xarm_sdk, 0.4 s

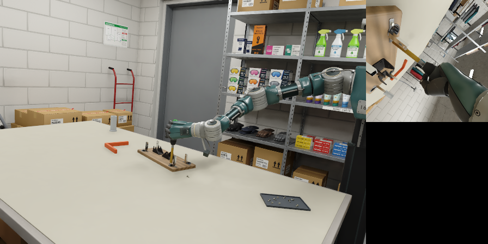R 520 -722 151, -34 -93 -9, 94 -33 -11, 0, tips 35 64 103, 20 38 67, 5 36 67, -9 33 62, -22 31 59. Base. Camera 1483 64 420, -79 -58 -18, -60 79 9
arm.set_servo_cartesian([520.3, -722.5, 150.8, -127.6, 81.8, 122.5])
arm.set_gripper_position(0)
arm.move_thumb(34.9, 64.0, 102.6)
arm.move_index(20.0, 37.9, 67.3)
arm.move_middle(5.5, 36.4, 67.3)
arm.move_ring(-9.3, 32.9, 62.5)
arm.move_little(-21.9, 31.5, 59.4)
base.move(0.0, 0.0, 0.0)

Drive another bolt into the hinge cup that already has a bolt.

arm.set_servo_cartesian([520.4, -722.4, 151.2, -130.0, 81.8, 120.0])
arm.move_thumb(34.4, 65.4, 101.7)
arm.move_index(20.9, 46.8, 56.7)
arm.move_middle(5.1, 44.3, 60.5)
arm.move_ring(-11.2, 43.0, 53.6)
arm.move_little(-20.9, 39.5, 49.4)
